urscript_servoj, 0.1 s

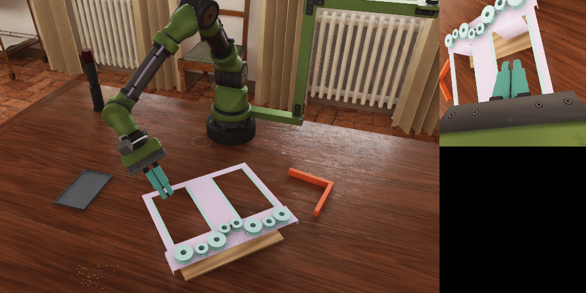R joints 1 33 -23 102 42 80 61, 462 0 877, 26 64 -72, 65 -66 -36, 6. Camera 1028 359 1478, -76 -30 -58, -35 93 -1
servoj([0.0177, 0.5811, -0.4090, 1.7783, 0.7364, 1.3949, 1.0702])
rq_move(238)

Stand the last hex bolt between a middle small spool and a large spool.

servoj([0.0329, 0.5965, -0.2929, 1.7882, 0.7992, 1.4245, 0.8505])
rq_move(243)
